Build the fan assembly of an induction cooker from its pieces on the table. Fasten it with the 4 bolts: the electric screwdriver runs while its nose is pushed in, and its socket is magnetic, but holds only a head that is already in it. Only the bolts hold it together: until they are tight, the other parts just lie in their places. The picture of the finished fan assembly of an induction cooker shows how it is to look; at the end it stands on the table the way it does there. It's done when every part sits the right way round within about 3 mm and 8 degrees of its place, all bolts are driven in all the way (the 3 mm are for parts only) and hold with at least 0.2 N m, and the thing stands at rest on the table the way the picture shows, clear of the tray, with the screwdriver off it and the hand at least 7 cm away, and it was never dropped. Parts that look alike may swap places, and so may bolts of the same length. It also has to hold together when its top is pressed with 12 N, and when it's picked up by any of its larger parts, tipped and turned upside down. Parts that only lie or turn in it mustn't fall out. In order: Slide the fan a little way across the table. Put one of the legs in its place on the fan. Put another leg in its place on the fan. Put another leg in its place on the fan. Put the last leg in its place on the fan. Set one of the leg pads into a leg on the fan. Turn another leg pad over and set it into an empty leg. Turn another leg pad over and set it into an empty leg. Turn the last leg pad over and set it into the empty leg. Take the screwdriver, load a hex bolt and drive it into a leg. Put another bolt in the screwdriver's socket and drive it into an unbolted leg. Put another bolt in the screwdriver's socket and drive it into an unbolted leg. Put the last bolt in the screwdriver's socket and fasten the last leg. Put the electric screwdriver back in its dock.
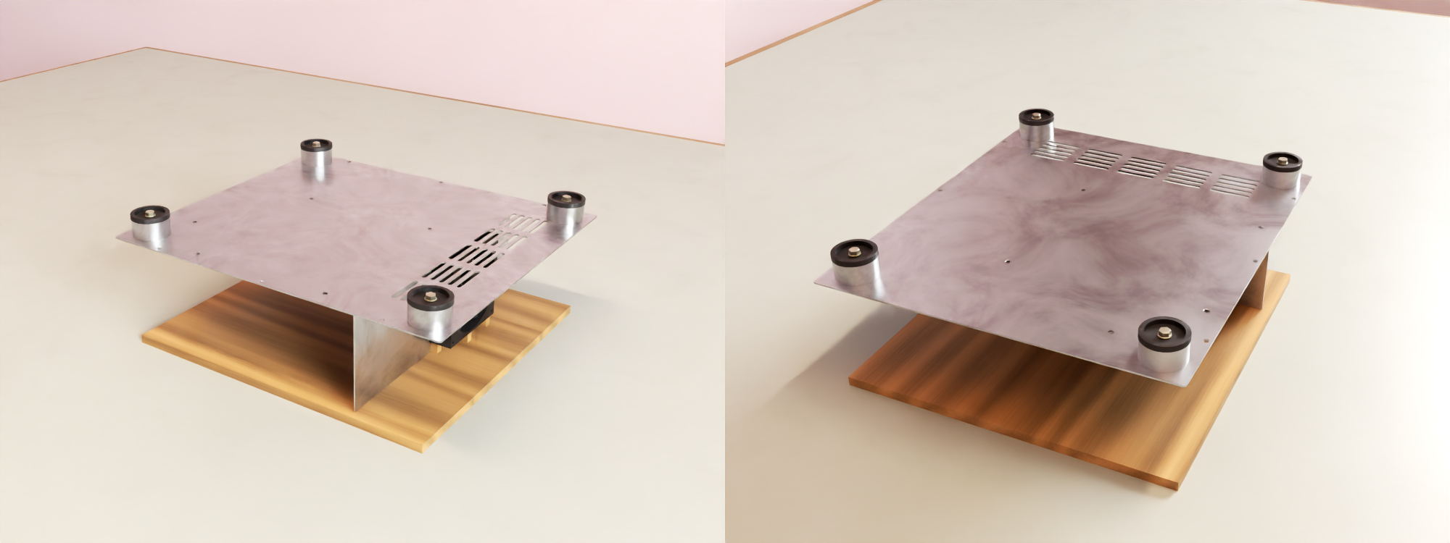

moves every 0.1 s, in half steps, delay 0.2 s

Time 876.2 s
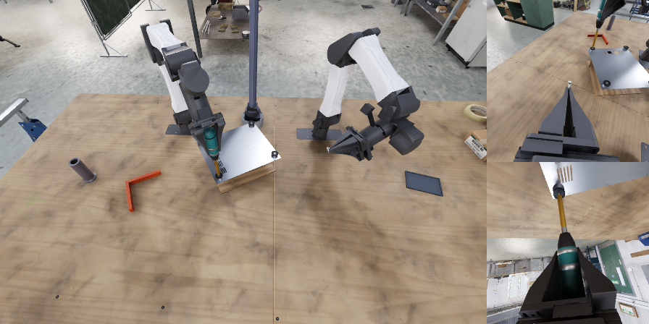C551 R475625355529572437591499541033 L560627358417543466469515594002

R506478483
R510478485489500493500
R515478486489498493500
R515478488
R508478485
R504478481489502495500
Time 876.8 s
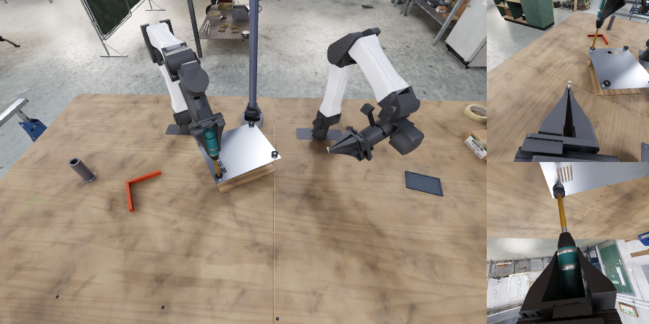C551 R475625356530572437591498541033 L560627358417543466469515594002

R504478481
R502478482
R506478483
R513476487489500493500
R515476488489498495500
R513478489
R513478489489498495500
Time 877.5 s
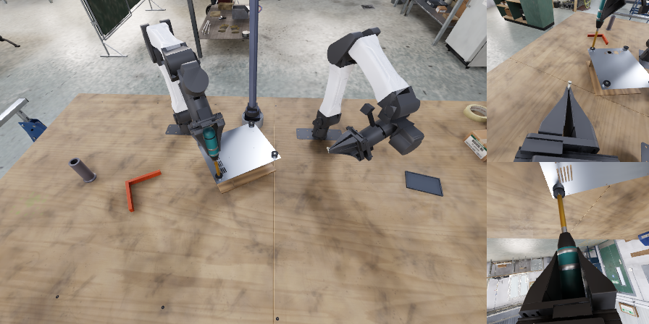C551 R475625356530572437591498541033 L560627358417543466469515594002

hold
R513478487
hold
hold
hold
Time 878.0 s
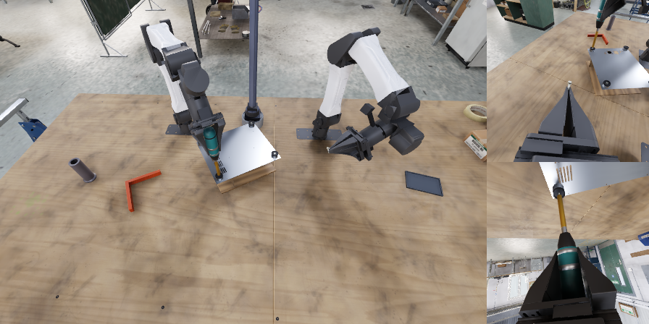C551 R475625356530572437591499542033 L560627358417543466469515594002

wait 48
R513478487
R510478485489500493500
R506478483489502493500
R502478480
R502478480489502493500
R504476481
R511478487
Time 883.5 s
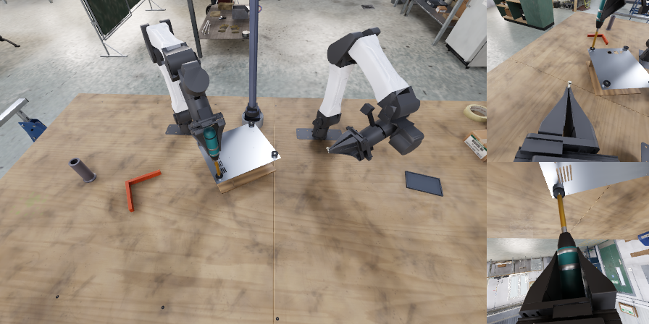C551 R474625355530572437591498541033 L560627358417543466469515594002

R515478488489498495500
R515478488
R513478487
R506478483489500493500
R502478482489502493500
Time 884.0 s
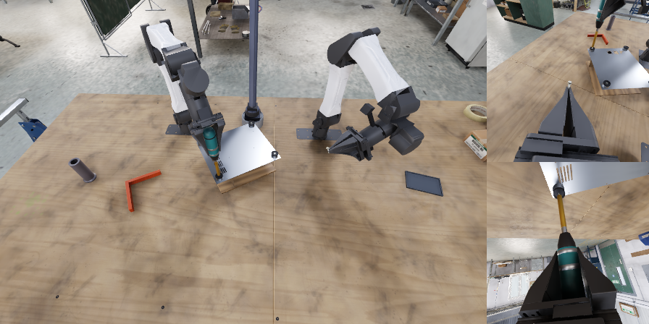C551 R475625355530572437591499541033 L560627358417543466469515594002

R502480482
R502480484
R509478487489500495500
R513478491489498495500
R513480491
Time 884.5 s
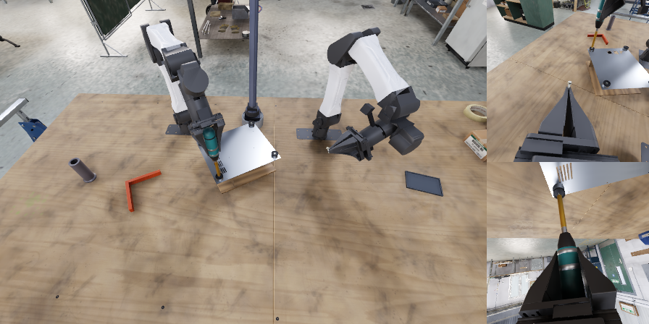C551 R475625355530571436591498541033 L560627358417543466469515594002

R511480491
R505480487491500495500
R498480484491502495500
R500480484
hold
R507480487
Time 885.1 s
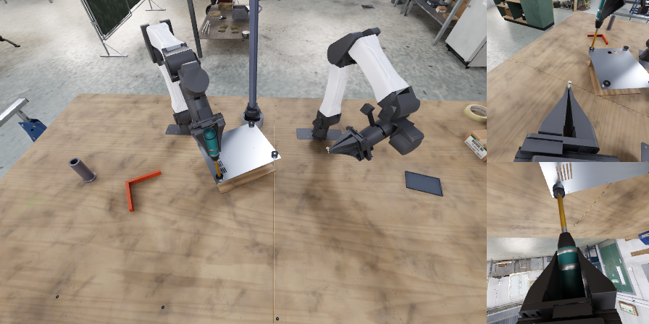C551 R475625355530571436591498541033 L560627358417543466469515594002

R511480491489498495500
R513480491
R513480493491498495500
hold
hold
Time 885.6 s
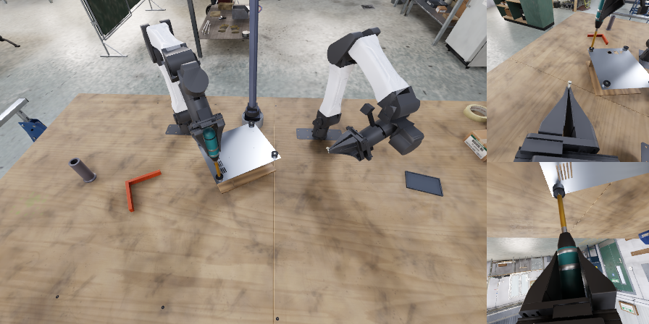C551 R475625355530571436591498541033 L560627358417543466469515594002

R509480493
hold
hold
hold
hold
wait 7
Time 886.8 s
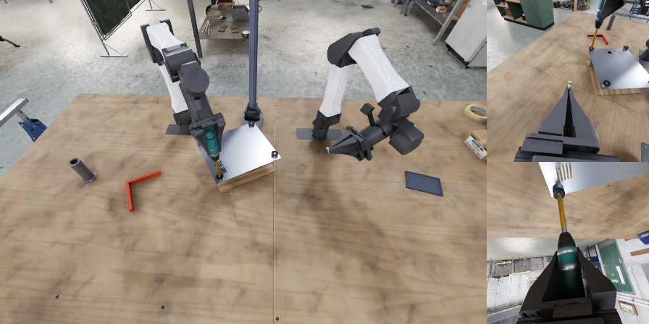C551 R475625355530571436591498541033 L560627358417543466469515594002

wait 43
R509478493
R509474489489500493500
R509468487487500493500
R507464489487500495500
R507460491490502497500
R507458491490502499500
R509458489
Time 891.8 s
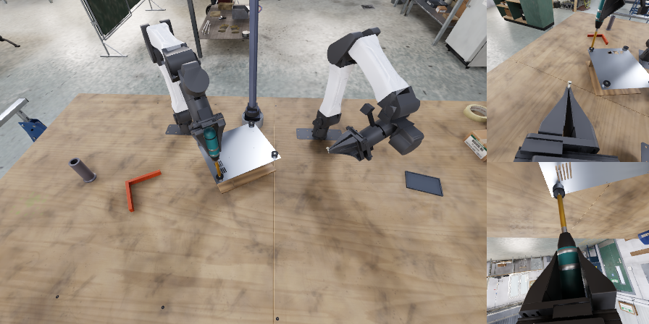C551 R475625355530571436591499541033 L560627358417543466469515594002

R510462485
hold
R510466485485500494500
R508468485483500492500
R508470485
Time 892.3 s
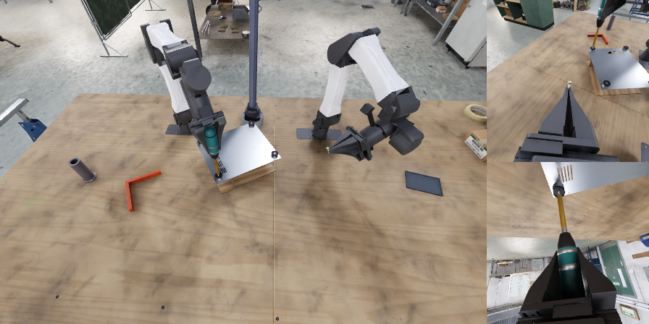C551 R475624356528572437591500541033 L560627358417543466469515594002

R509474487485500492500
R507474489487500493500
R505474491489500493500
hold
R507474493
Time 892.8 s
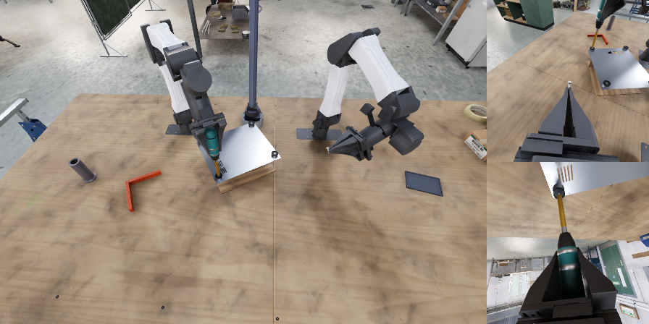C551 R475625356528572436591500541033 L560627358417543466469515594002

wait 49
R507476493
R511480493491498495500
R509480491491500495500
R503480488491502495500
R500480486
R500480486491502495500
R505480487
R509480491491500495500
R513480493491498495500
R513482491
R509482489
R504482485491502495500
R500482484
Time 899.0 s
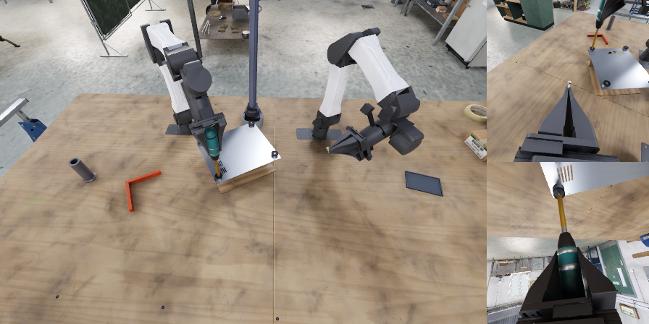C551 R475625356528572436591501541033 L560627358417543466469515594002

R500480484491502495500
R504480485
R511480489491500495500
R515480490491498493500
R515480488
R511480487
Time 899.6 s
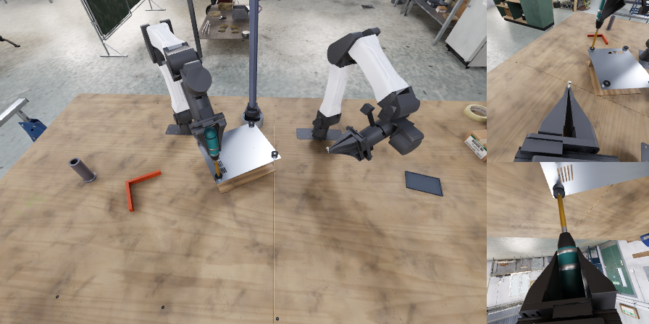C551 R475625356528572436591500540033 L560627358417543466469515594002

R504480483489502495500
R502480482
R502482482491502493500
R506480485
R513480487489500495500
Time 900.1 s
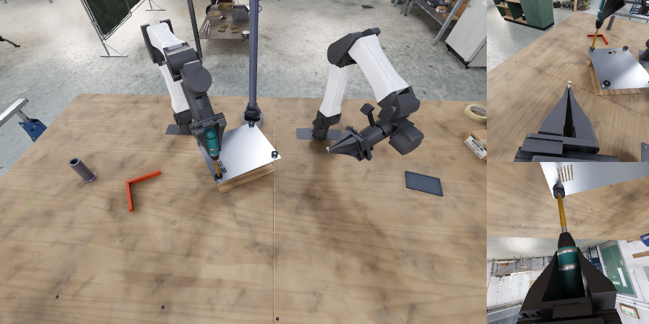C551 R475625355528572436592500540033 L560627358417543466469515594002

R515480490489498495500
R517480488
R517480488
R515480488489498493500
hold
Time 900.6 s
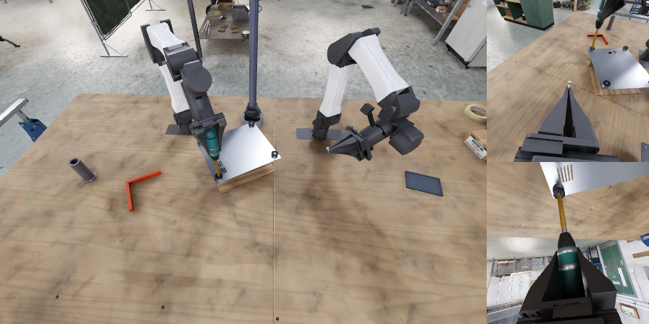C551 R476625356528572436591501540033 L560627358417543466469515594002

hold
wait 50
R511476489
R513470487489500493500
R508466485
R502462486491502491500
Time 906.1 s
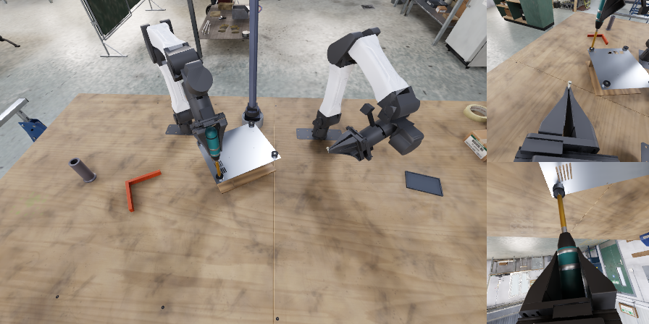C551 R476625355528571436591500541033 L560627358417543466469515594002

R500456486
R500452486
R500454486487502489500
R502460486
R504464485
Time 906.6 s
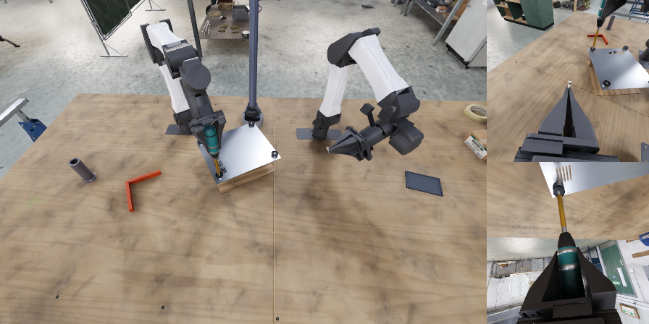C551 R475623356528572437592499540033 L560627358417543466469515594002

R506470483485500492500
R508474483
R508474485
R507474487
R505476487487500493500
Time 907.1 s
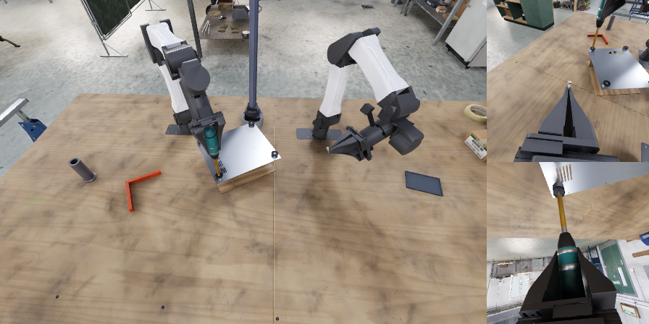C551 R475624356528572437592499540033 L560627358417543466469515594002

R507476489489500493500
hold
hold
hold
hold
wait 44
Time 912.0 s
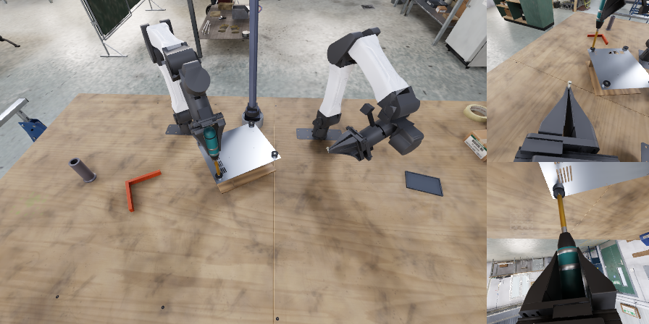C551 R475625356529572437592499540033 L560627358417543466469515594002

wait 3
R509476491
R511478493
R507478489
R502480486491502495500
R500480484
R500480484491502495500
R504480485
R511480491491500495500
